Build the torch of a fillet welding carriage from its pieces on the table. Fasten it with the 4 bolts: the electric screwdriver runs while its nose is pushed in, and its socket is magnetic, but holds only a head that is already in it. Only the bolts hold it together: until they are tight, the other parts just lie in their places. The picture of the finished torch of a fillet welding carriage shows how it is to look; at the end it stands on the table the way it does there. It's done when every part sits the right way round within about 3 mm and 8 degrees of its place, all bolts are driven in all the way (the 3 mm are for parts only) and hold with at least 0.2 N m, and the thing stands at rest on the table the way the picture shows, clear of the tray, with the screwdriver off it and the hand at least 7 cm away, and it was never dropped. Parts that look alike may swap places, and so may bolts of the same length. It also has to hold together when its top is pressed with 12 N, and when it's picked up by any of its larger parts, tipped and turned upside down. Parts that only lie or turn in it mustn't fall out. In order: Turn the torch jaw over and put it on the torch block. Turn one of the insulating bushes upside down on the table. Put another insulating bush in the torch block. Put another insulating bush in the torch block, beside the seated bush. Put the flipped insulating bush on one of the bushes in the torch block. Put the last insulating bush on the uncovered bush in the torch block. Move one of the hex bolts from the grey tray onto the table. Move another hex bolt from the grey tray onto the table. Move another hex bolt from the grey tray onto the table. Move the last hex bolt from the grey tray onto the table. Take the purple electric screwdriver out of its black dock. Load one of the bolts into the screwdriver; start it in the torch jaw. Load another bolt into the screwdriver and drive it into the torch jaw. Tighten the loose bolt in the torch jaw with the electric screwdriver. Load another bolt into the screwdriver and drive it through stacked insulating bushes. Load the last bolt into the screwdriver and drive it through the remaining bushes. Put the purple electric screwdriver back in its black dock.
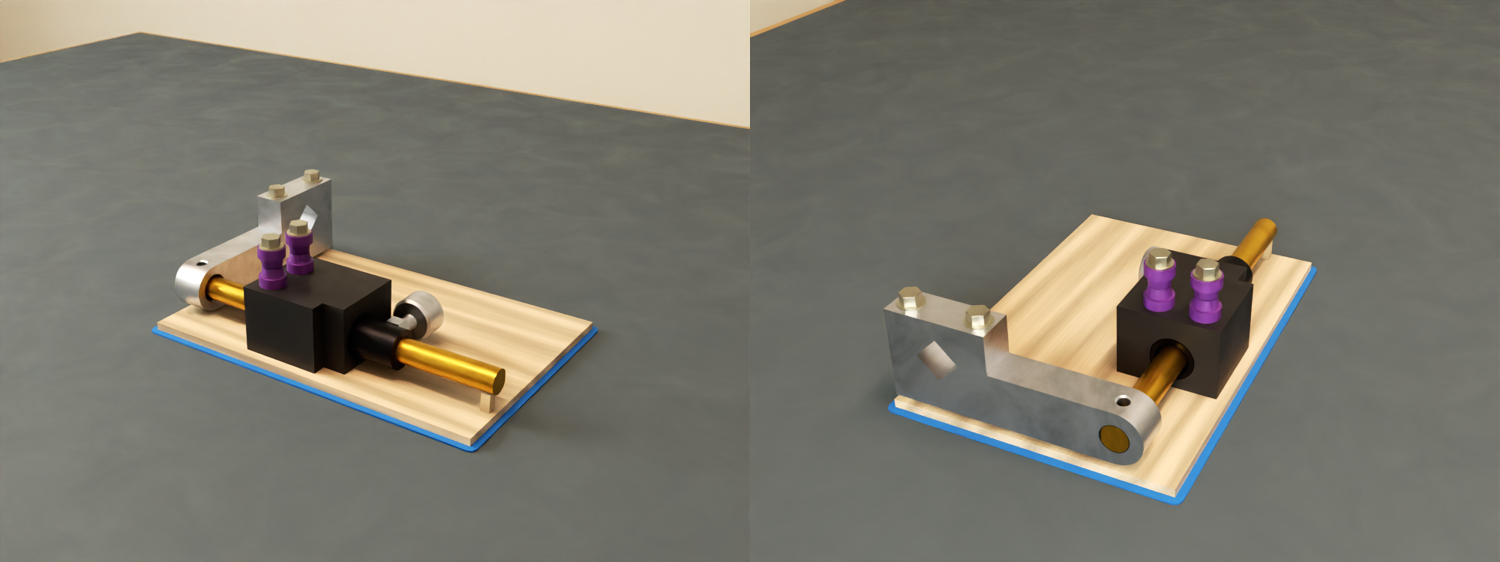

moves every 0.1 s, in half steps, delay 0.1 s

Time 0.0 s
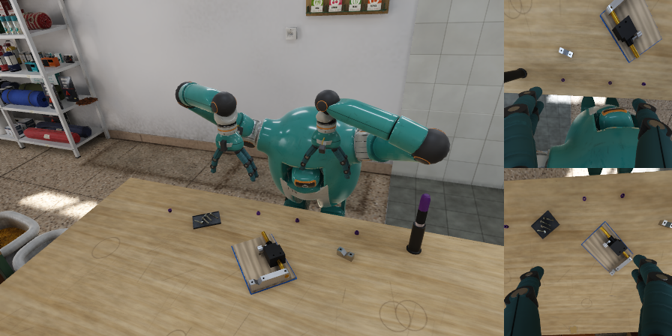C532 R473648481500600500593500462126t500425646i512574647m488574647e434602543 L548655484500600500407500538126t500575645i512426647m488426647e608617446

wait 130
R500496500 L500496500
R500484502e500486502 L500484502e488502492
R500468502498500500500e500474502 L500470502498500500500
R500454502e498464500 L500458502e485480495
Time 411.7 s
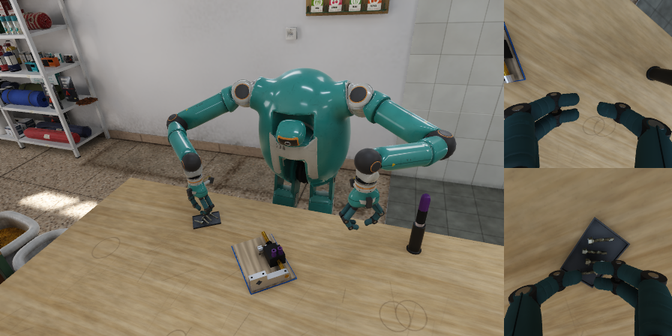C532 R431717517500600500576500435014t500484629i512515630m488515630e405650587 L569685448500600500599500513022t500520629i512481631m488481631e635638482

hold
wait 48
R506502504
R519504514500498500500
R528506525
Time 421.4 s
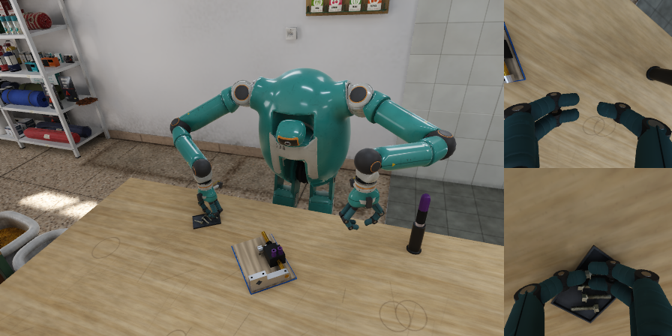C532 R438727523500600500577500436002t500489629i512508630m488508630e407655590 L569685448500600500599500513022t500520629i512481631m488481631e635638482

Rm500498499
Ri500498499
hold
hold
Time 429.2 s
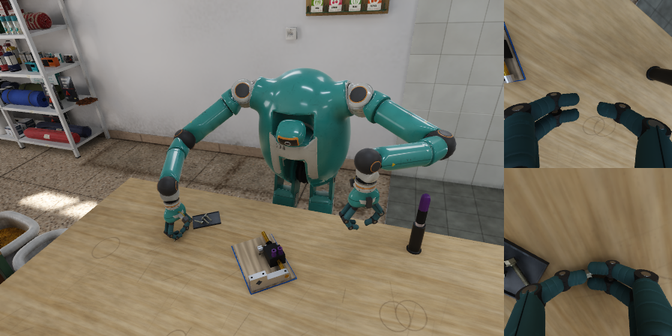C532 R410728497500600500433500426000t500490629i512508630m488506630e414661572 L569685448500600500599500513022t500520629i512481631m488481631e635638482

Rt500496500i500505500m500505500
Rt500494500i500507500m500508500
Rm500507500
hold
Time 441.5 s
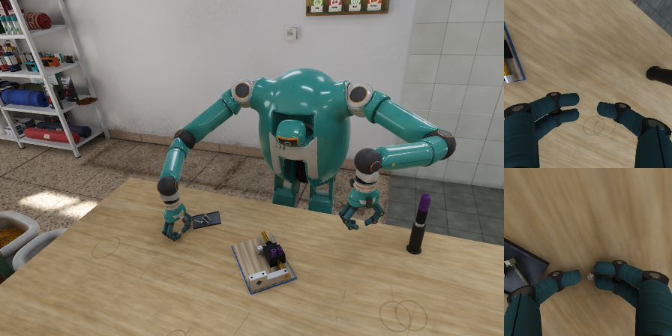C532 R410728498500600500433500426016t500483629i512516630m488516631e414661572 L569685448500600500599500513022t500520629i512481631m488481631e635638482

R504480505500492500500
R506482508500482500500t500501500m500499500
R511484515500468500500t500503499i500499499m500498499
R517488519500456500500t500505498i500497499m500496498
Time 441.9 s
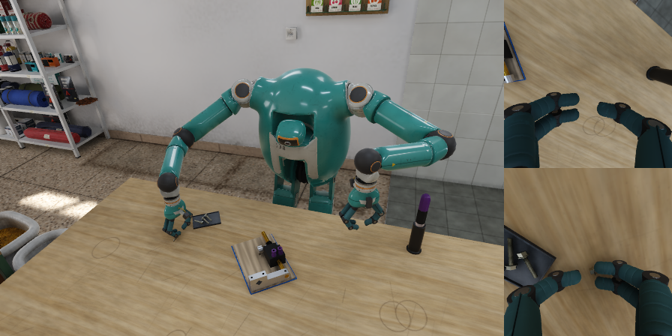C532 R411724498500600500438500421016t500483629i512516630m488516631e413659573 L569685448500600500599500513022t500520629i512481631m488481631e635638482

R523488523500444500500t500505498i500496499
R523484525500438500500t500499501i500500501m500500501
R524482527500438500500
R524484527501438497500
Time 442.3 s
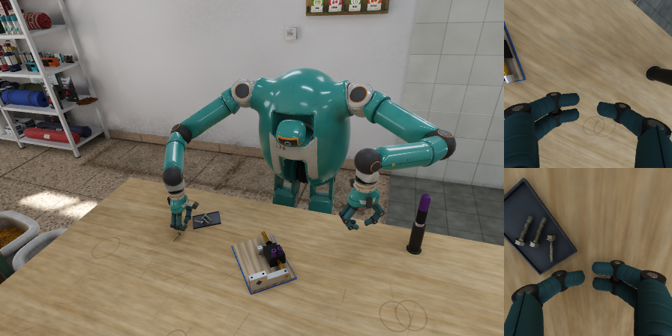C532 R415721503500600500474500403009t500487628i512513629m488513629e410657578 L569685448500600500599500513022t500520629i512481631m488481631e635638482

R523484525501436497500
R521484524500436500500m500501500
R522484528500438500500
R523484529502440499500
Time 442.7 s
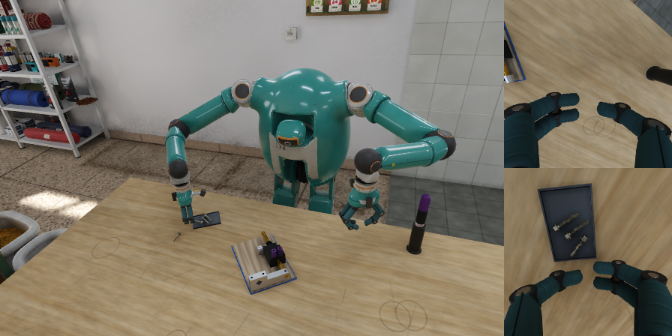C532 R421716510500600499528499404013t500484629i512515630m488515631e407652584 L569685448500600500599500513022t500520629i512481631m488481631e635638482

R521486524502446499500
R517492519500454500500
R512500513500468500500
R507508506500482500500
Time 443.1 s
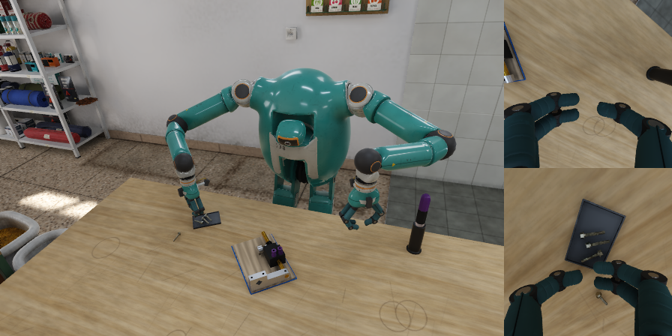C532 R425714515500600500562500422014t500484629i512515630m488515631e405649587 L569685448500600500599500513022t500520629i512481631m488481631e635638482

R502514504500492500500
R501514502
R500508500
hold
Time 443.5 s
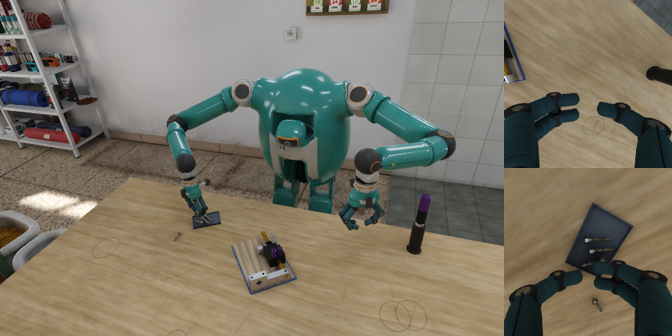C532 R426716515500600500566500425014t500484629i512515630m488515631e406650587 L569685448500600500599500513022t500520629i512481631m488481631e635638482

hold
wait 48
R501502502
R514502514500502500500
R528504525500506500500
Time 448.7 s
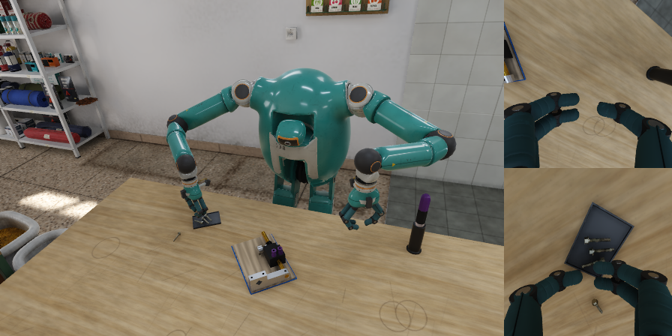C532 R426717516500600500566500425014t500484629i512515630m488515631e406650587 L569685448500600500599500513022t500520629i512481631m488481631e635638482

R535508531500506500500
R535514531500506500500
R523518519
R507520506
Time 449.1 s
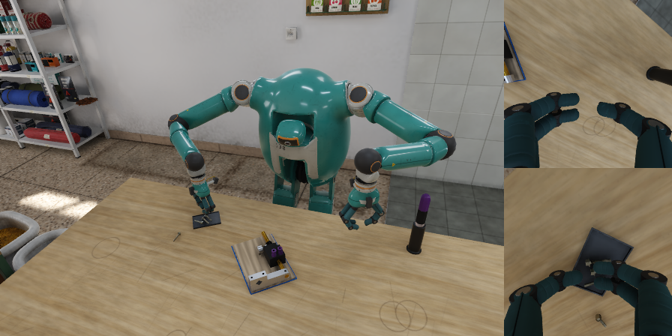C532 R433719522500600500563500422014t500484629i512515630m488515631e406651591 L569685448500600500599500513022t500520629i512481631m488481631e635638482

R500520500
R499520498
R499518498
R500514500
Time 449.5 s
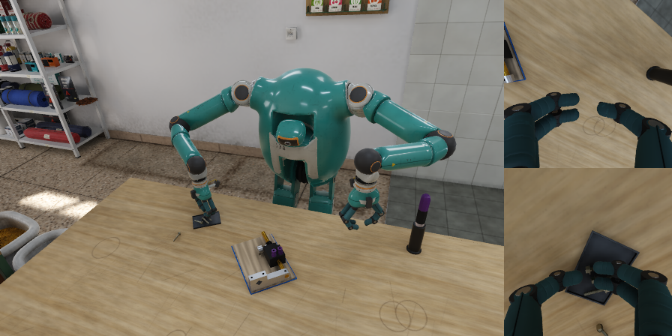C532 R433723522500600500563500422014t500484629i512515630m488515631e407654591 L569685448500600500599500513022t500520629i512481631m488481631e635638482

R500510500
R500506500
hold
hold
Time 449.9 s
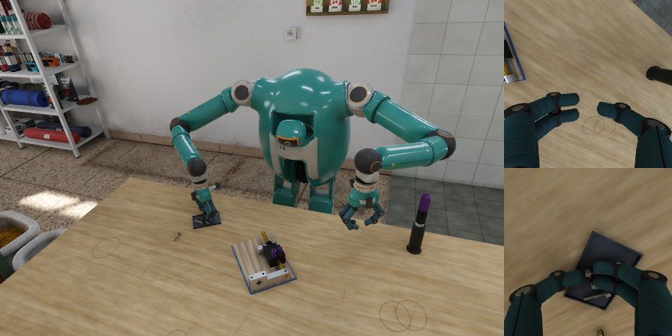C532 R433725522500600500563500422014t500484629i512515630m488515631e407655591 L569685448500600500599500513022t500520629i512481631m488481631e635638482

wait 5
R500502500
R498506501
R498508501
R500506500
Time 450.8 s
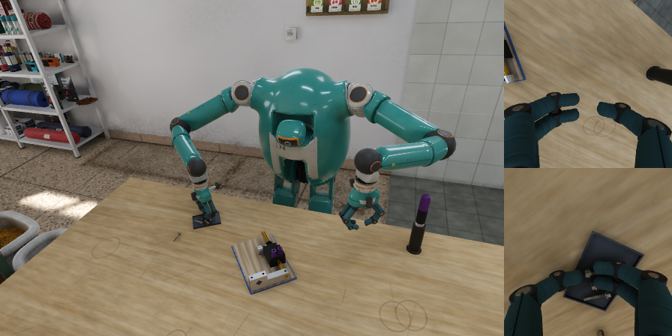C532 R433726522500600500563500422014t500484629i512515630m488515631e407655591 L569685448500600500599500513022t500520629i512481631m488481631e635638482

R501506502
hold
R500504500
R500506500
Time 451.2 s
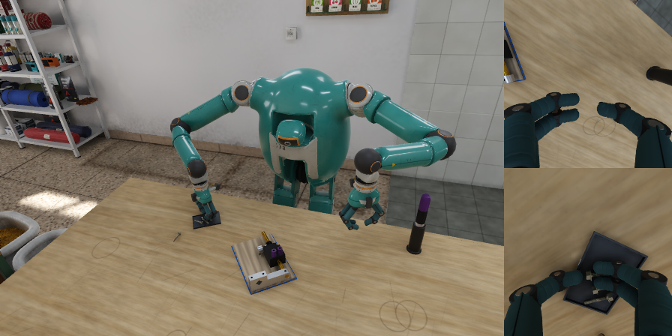C532 R433727522500600500563500422013t500484629i512515630m488515631e407655592 L569685448500600500599500513022t500520629i512481631m488481631e635638482

R500500500t500499501
hold
hold
hold
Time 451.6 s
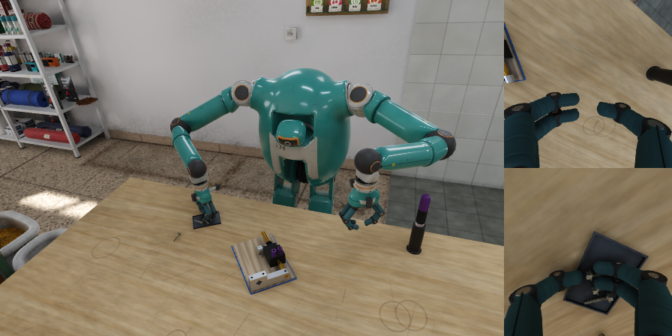C532 R433727522500600500563500422014t500484629i512515630m488515631e407655592 L569685448500600500599500513022t500520629i512481631m488481631e635638482

Rt500499501
hold
hold
Rt500499502
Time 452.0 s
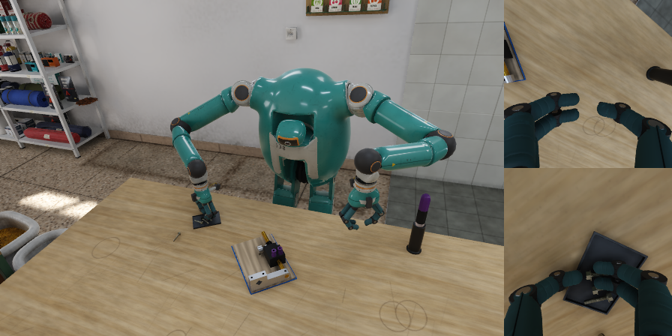C532 R433727522500600500563500422014t500484629i512515630m488515631e407655592 L569685448500600500599500513022t500520629i512481631m488481631e635638482

hold
Rt500504501i500495500m500495500
R500502500t500505500
Ri500495500m500495500
Rt500504500i500495500m500495500
Rt500503500i500495500m500495500
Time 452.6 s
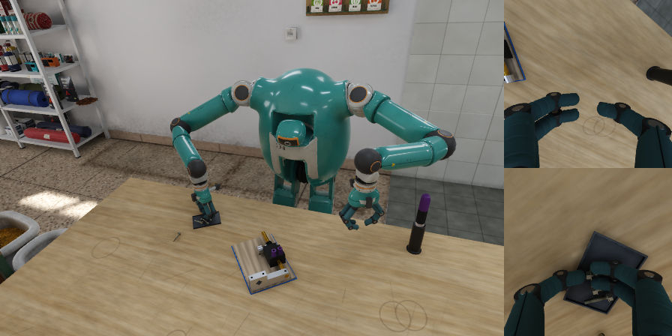C532 R433727522500600500563500422005t500488629i512511630m488511631e407655592 L569685448500600500599500513022t500520629i512481631m488481631e635638482

Rt500498500i500495500m500495500
Rt500500499i500500499m500499499
Rt500501498m500499498
hold
